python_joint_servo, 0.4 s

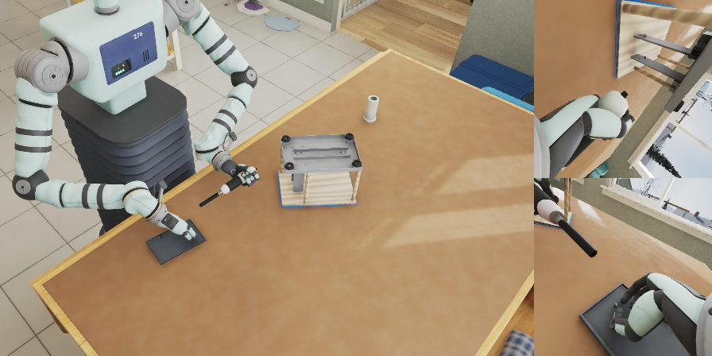R joints 13 37 -32 104 40 -56 64, 442 -161 766, 0 38 -93, 100 1 1, 3, tips 15 28 91, 15 51 92, 6 36 62. L joints 42 25 -79 92 110 87 70, 516 50 884, 87 -14 48, -49 -7 87, 0, tips 31 -54 86, 17 -29 60, 5 -28 60. Torso joints 279. Base. Camera 1162 -674 1892, -44 54 -72, 77 64 1
right.servo_j([0.228, 0.642, -0.566, 1.823, 0.694, -0.978, 1.110])
right.gripper.move(0.003)
right.move_thumb(0.015, 0.028, 0.091)
right.move_index(0.015, 0.051, 0.092)
right.move_middle(0.006, 0.036, 0.062)
left.servo_j([0.739, 0.440, -1.370, 1.605, 1.925, 1.515, 1.221])
left.gripper.move(0.000)
left.move_thumb(0.031, -0.054, 0.086)
left.move_index(0.017, -0.029, 0.060)
left.move_middle(0.005, -0.028, 0.060)
torso.move(0.279)
base.move(0.000, 0.000, 0.000)

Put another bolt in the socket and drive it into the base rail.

right.move_middle(0.006, 0.037, 0.061)
left.servo_j([0.750, 0.345, -1.368, 1.487, 1.926, 1.490, 1.247])
left.move_thumb(0.028, -0.063, 0.080)
left.move_index(0.018, -0.038, 0.041)
left.move_middle(0.005, -0.040, 0.047)
